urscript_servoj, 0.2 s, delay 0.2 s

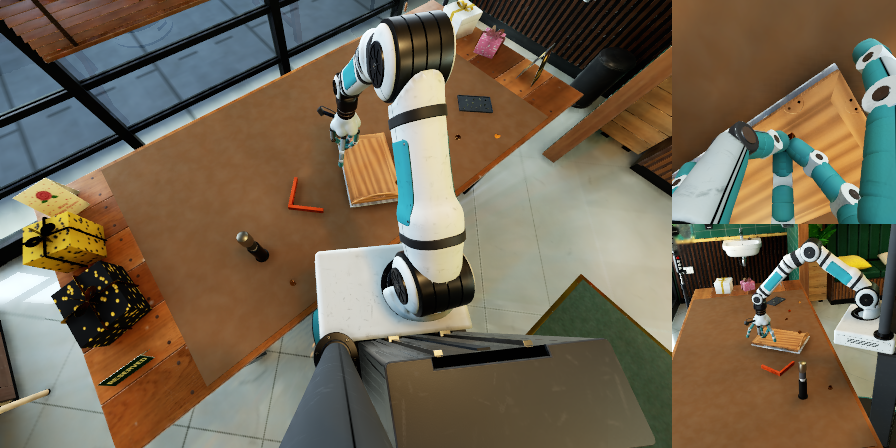R joints -8 46 91 0 43 95, 638 85 75, 0 0 -100, 6 -100 0, 1, tips 0 -6 143, 89 -29 145, 7 7 144, -6 7 145, -89 -29 145. Torso joints 675. Base. Camera 0 182 836, 38 -4 -93, -10 -100 0
servoj([-0.1459, 0.8019, 1.5962, -0.0027, 0.7424, 1.6601])
rq_move(254)
set_thumb([0.000, -0.006, 0.143])
set_index([0.089, -0.029, 0.145])
set_middle([0.007, 0.007, 0.144])
set_ring([-0.006, 0.007, 0.145])
set_little([-0.089, -0.029, 0.145])
set_torso([0.675])
set_base([0.000, 0.000, 0.0000])

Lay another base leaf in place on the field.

servoj([-0.1471, 0.8142, 1.5951, 0.0027, 0.7308, 1.6582])
rq_move(255)
set_thumb([0.000, -0.003, 0.142])
set_middle([0.003, 0.004, 0.142])
set_ring([-0.003, 0.004, 0.142])
set_base([0.000, 0.000, 0.0001])
